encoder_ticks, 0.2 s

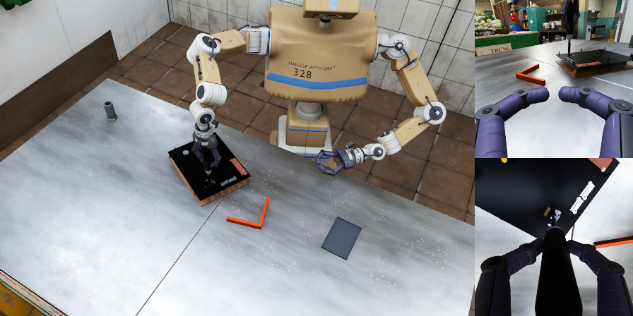R joints 120 33 -130 66 -76 30 53, 482 -400 173, 2 1 -100, 40 91 2, 22, tips 0 -18 145, 0 21 146. L joints 41 39 -78 98 4 15 136, 413 7 110, 34 -94 -3, -94 -34 0, 9, tips 0 13 130, 0 -13 131. Torso joints 439. Base. Camera 1417 -209 1270, -66 -6 -75, -8 100 0
3412,2428,569,2801,1184,2393,2647,22,0,-18,145,0,21,146,2514,2487,1157,3166,2090,2220,3600,9,0,13,130,0,-13,131,439,0,0,2048

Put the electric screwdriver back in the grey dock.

3411,2428,569,2801,1184,2393,2648,7,0,10,131,0,-20,123,2514,2487,1157,3167,2090,2220,3600,10,0,13,130,0,-13,131,439,0,0,2048
